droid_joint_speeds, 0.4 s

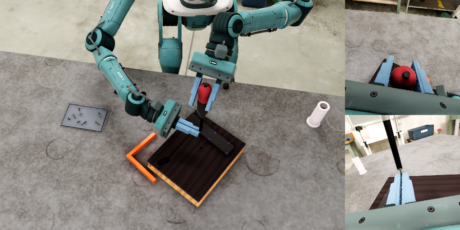R joints 46 37 -47 77 -51 36 -75, 624 -112 896, 49 86 -12, 87 -50 0, 2. L joints 95 -1 -71 62 -124 63 34, 656 -116 1092, 71 -39 -59, -49 -87 -1, 34. Torso joints 310. Base. Camera 1154 -239 1830, -54 6 -84, 10 100 0

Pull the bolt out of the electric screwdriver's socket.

[0.00, 0.00, 0.00, 0.00, 0.00, 0.00, 0.00, 0.99, 0.00, 0.00, 0.00, 0.00, 0.00, 0.00, 0.00, 0.90, 0.000, 0.000, 0.000, 0.000]
